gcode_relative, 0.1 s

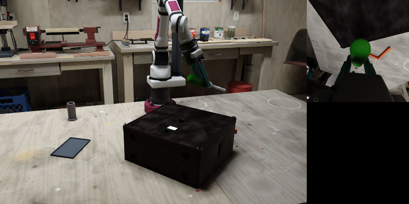R 398 61 259, 9 42 -90, -97 -18 -18, 29. Camera 1333 -389 553, -91 24 -34, 26 97 0

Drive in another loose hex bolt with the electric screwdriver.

G91 G1 X6.7 Y6.0 Z0.4 A-1.3 B-5.2 C6.5 S0.0
